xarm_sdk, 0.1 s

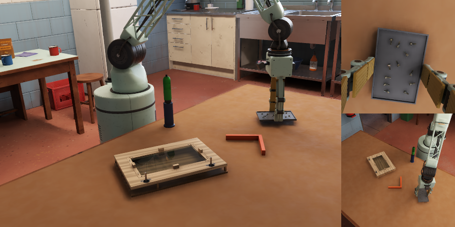R 556 -447 42, 0 1 -100, 37 93 1, 95. Base. Camera -254 -1656 574, 26 90 -35, 95 -30 -5
arm.set_servo_cartesian([555.6, -447.3, 41.6, 179.5, 0.0, 158.4])
arm.set_gripper_position(461)
base.move(0.0, 0.0, 0.0)

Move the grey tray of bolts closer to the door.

arm.set_servo_cartesian([529.1, -457.6, 44.6, 180.0, -0.4, 166.9])
arm.set_gripper_position(407)
base.move(0.1, 0.1, 0.0)
